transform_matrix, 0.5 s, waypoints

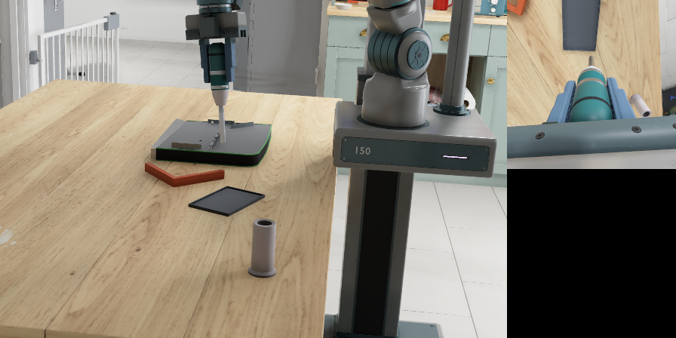R 346 -365 269, 14 11 -98, 25 96 14, 36. Base. Camera 1964 -152 581, -95 -8 -29, -10 99 4
matrix: -0.959 0.249 0.136 0.346 0.264 0.958 0.113 -0.365 -0.103 0.144 -0.984 0.269; gripper: 0.036
base: 0.000 0.000 0.000

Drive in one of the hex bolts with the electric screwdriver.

matrix: -0.953 0.286 0.097 0.154 0.294 0.953 0.076 -0.429 -0.070 0.101 -0.992 0.238; gripper: 0.026
